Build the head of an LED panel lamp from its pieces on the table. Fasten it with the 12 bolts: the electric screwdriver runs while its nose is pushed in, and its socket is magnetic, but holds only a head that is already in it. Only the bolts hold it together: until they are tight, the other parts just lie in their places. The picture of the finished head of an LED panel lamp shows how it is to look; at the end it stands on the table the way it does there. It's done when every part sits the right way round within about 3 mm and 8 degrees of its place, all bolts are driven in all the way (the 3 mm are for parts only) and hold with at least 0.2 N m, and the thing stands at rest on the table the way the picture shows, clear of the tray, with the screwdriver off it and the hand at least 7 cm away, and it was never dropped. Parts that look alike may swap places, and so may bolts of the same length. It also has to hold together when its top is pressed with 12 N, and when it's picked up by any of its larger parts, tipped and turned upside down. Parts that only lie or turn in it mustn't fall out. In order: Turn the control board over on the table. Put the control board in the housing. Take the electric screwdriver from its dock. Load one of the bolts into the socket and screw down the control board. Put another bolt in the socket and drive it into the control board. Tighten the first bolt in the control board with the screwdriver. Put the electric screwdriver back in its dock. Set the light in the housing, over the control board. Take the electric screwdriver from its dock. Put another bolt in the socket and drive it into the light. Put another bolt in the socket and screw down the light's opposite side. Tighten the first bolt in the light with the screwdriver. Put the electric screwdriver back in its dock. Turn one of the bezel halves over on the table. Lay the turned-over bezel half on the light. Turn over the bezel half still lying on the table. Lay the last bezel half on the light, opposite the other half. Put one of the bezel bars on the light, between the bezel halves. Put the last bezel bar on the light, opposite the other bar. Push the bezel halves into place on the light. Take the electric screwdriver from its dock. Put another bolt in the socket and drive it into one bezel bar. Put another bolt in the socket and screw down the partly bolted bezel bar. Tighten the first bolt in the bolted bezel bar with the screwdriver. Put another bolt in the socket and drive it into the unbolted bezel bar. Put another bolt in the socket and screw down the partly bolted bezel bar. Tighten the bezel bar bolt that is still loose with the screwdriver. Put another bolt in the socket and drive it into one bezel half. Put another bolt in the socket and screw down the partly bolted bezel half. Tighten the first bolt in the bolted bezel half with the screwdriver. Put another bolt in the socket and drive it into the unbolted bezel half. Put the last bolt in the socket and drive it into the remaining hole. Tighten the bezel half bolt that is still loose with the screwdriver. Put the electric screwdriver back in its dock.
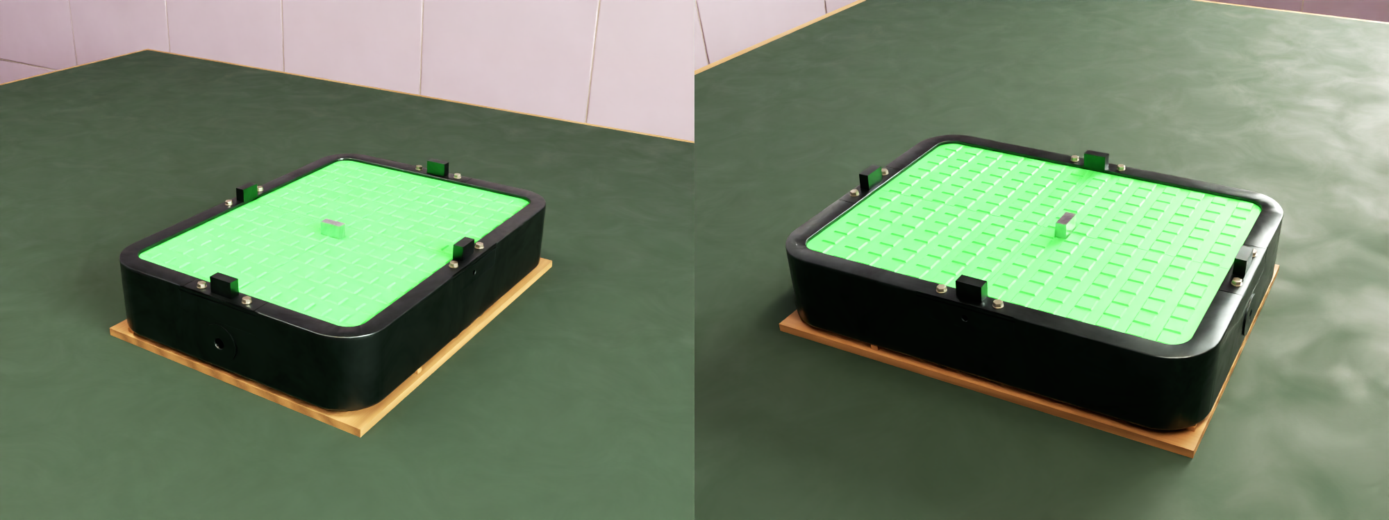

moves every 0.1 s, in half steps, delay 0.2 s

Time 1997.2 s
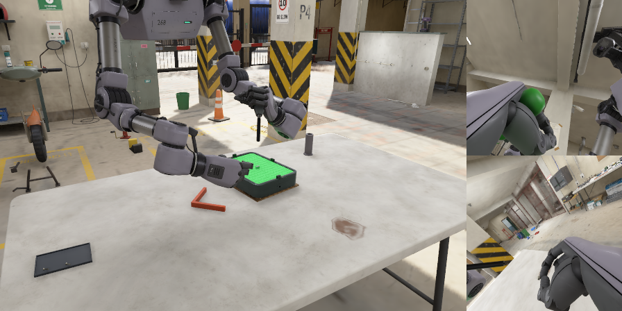C522 R506595473548532582586504449000t515540608i521550609m505544565r488542558l473539553e407558502 L499553516403478493478579558000t515478623i519472614m505457576r489461574l474464572e494554589

R531488501496484491500
R516494500
hold
hold
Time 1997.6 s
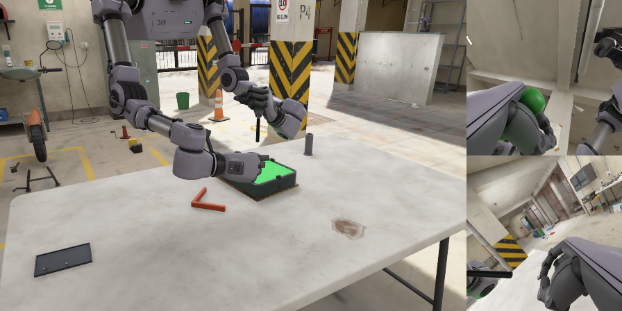C522 R512592473540531586591496459000t515540608i521550609m505544565r488542558l473539553e418554497 L499552515403478493478579558000t515478623i519472614m505457576r489461574l474464572e494554589

L500500500498500500500
hold
hold
hold
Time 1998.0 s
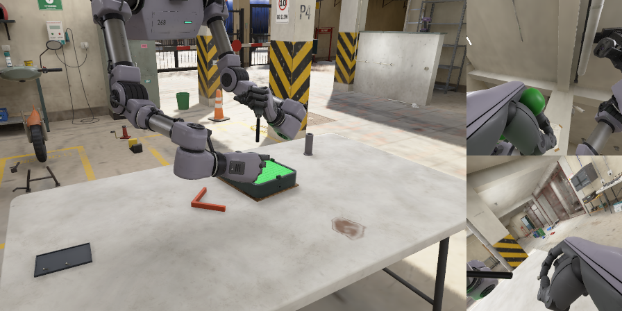C522 R512592473540531586591496459000t515540608i521550609m505544565r488542558l473539553e418554497 L499553516403478493478579557000t515478623i519472614m505457576r489461574l474464572e494554588

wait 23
R500498502502500500500
R502492509504494507500
R504484519510484519500
R505478524512480528500
R502480519509484529500
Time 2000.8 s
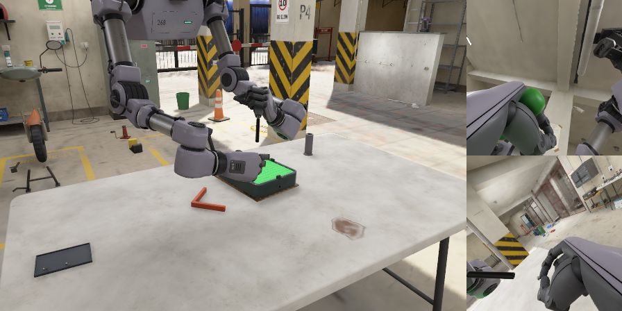C522 R512590476534530589593503463000t515540608i521550609m505544565r488542558l473539553e419554497 L499553516403478493478579557000t515479623i519472614m505457576r489461574l474464572e494554588

R500490510506490518500
R501498502502496507500
hold
R500498500
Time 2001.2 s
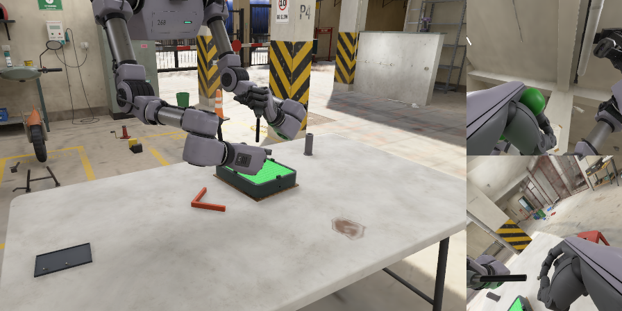C522 R512588479523529593594518472000t515540608i521550609m505544565r488542558l473539553e423552497 L499553516403478493478579557000t515479623i519472614m505457576r489461574l474464572e494554588

hold
hold
R500500498
hold
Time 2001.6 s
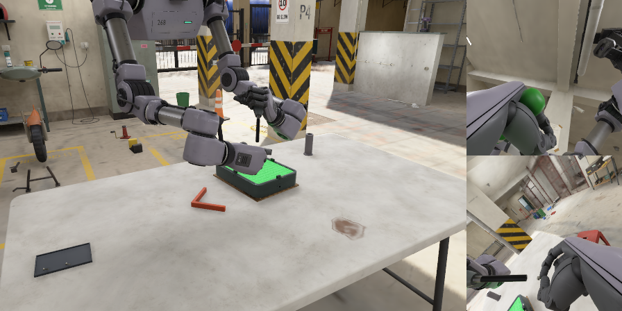C522 R512588478523529593594518471000t515540608i521550609m505544565r488542558l473539553e423553498 L499553516403478493478579557000t515479623i519472614m505457576r489461574l474464572e494554588

hold
Li499515487
hold
hold
Li499515487
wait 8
R500498502498502501500
R499494504493502502500
R500494508491502502500
R502492511491504504500
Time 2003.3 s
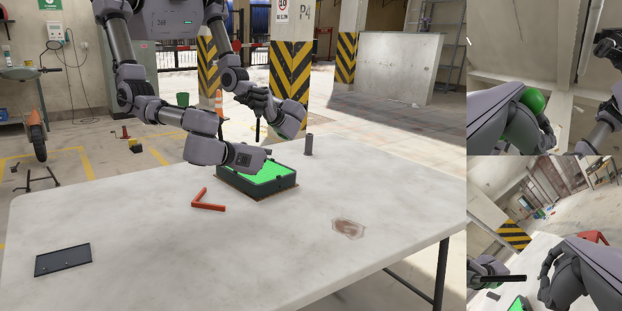C522 R512588479523531592594518470000t515540608i521550609m505544565r488542558l473539553e422553499 L499553516403478493478579557000t515478623i519472614m505457576r489461574l474464572e494554588

R502492511491506504500
R500492510489506503500i500497498
R500492508489504503500
R501494506489504503500
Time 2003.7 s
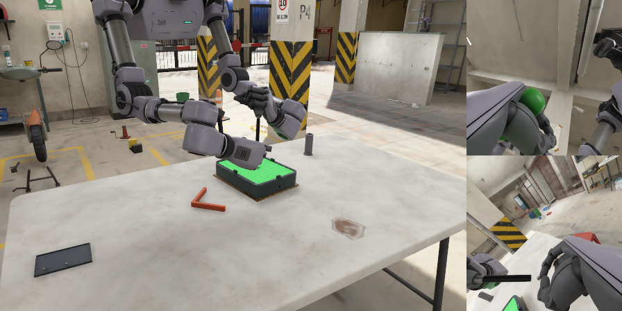C522 R512586480525538589592518466000t515540608i521550609m505544565r488542558l473539553e419556503 L499553516403478493478579557000t515478623i519472614m505457576r489461574l474464572e494554588

R501496504491504504500
R501498504491504504500
R501496504491504504500
R500494502493504504500
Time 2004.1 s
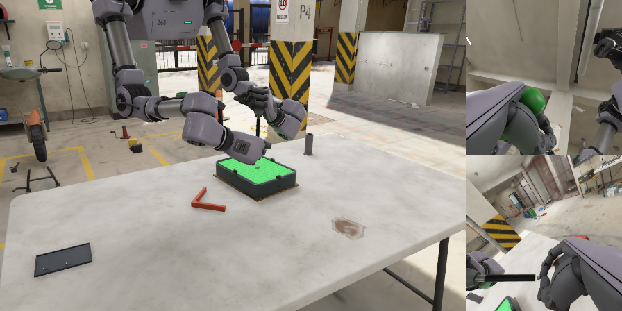C522 R512585482527545585591518462000t515540608i521550609m505544565r488542558l473539553e418558507 L499553516403478493478579557000t515478623i519472614m505457576r489461574l474464572e494554588

R500498502493504502500
R500500502493502502500
R501500502493502502500
R501500502495502503500
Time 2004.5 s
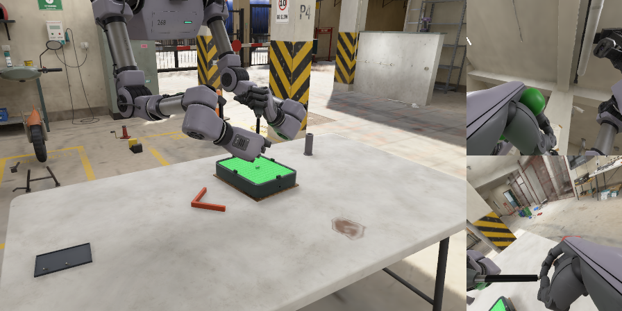C522 R512585482528551581589518458000t515540608i521550609m505544565r488542558l473539553e418559510 L499553516403478493478579557000t515478623i519472614m505457576r489461574l474464572e494554588

R501500502495502503500
R500500502493504502500
R500500500493504502500
R501500502493502502500
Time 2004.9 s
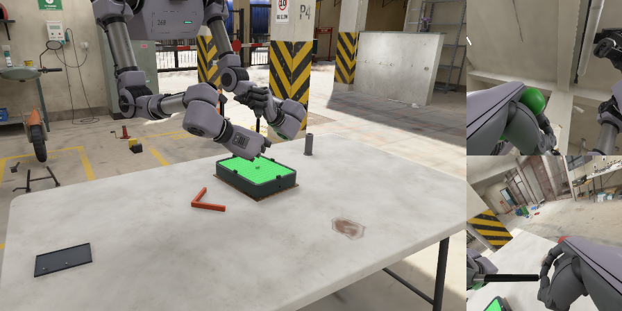C522 R512585482528555579588518456000t515540608i521550609m505544565r488542558l473539553e419560512 L499553516403477493477579557000t515478623i519472614m505457576r489461574l474464572e494554588

R501498502493502502500
R501500502493504502500
R500500500493504504500
R500498500491504504500
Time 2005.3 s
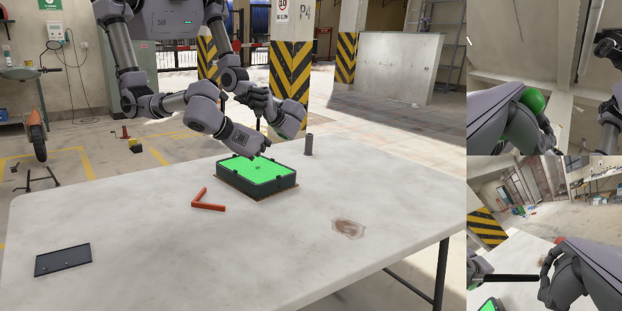C522 R513585482529559575586518453000t515540608i521550609m505544565r488542558l473539553e419560515 L499553516403478493477579557000t515478623i519472614m505457576r489461574l474464572e494554589

R500496500489504503500
R498496500491504504500
R498496500491504504500 L500498500
R498498500491504504500
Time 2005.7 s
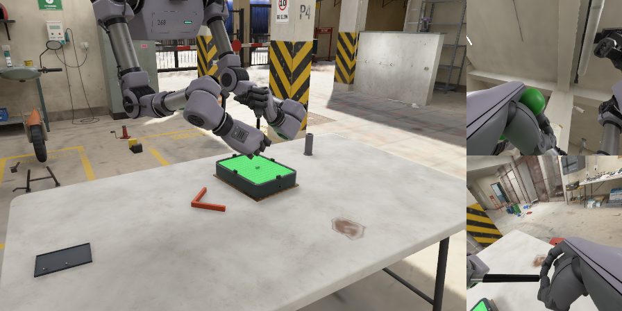C522 R512585482530565570584517449000t515540608i521550609m505544565r488542558l473539553e420561518 L499553516403478493477579557000t515478623i519472614m505457576r489461574l474464572e494554589

R500498500
hold
hold
hold
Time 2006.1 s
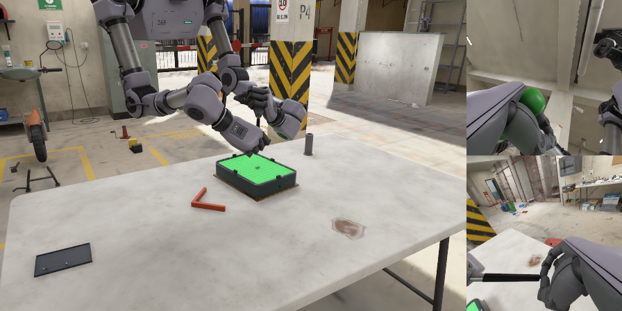C522 R512585482530569566583516446000t515540608i521550609m505544565r488542558l473539553e421561520 L499553516403477493478579557000t515478623i519472614m505457576r489461574l474464572e494554589

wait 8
Rl500500499
R500500500498502500500t501502499i500498498
hold
R500502500498502501500i500498499m500500501r500500501l500500501
